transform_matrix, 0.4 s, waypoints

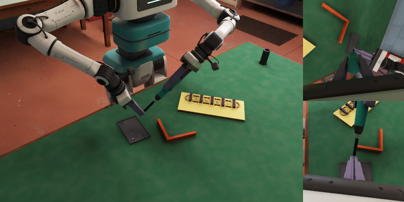R 360 -256 76, 18 49 -85, 94 -34 0, 2. L 402 -140 182, -24 -66 -71, 26 -75 61, 35. Base. Camera 1063 -785 854, -59 50 -63, 63 77 1
right matrix: 0.294 0.940 0.175 0.360 0.802 -0.342 0.490 -0.256 0.520 -0.003 -0.854 0.076; gripper: 0.002
left matrix: 0.935 0.261 -0.242 0.402 0.037 -0.747 -0.663 -0.140 -0.354 0.611 -0.708 0.182; gripper: 0.035
base: 0.000 0.000 0.000

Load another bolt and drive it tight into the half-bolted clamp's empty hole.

right matrix: 0.293 0.940 0.177 0.360 0.800 -0.342 0.492 -0.255 0.523 -0.003 -0.852 0.076; gripper: 0.003
left matrix: 0.936 0.258 -0.240 0.403 0.036 -0.748 -0.663 -0.142 -0.350 0.612 -0.709 0.182; gripper: 0.024
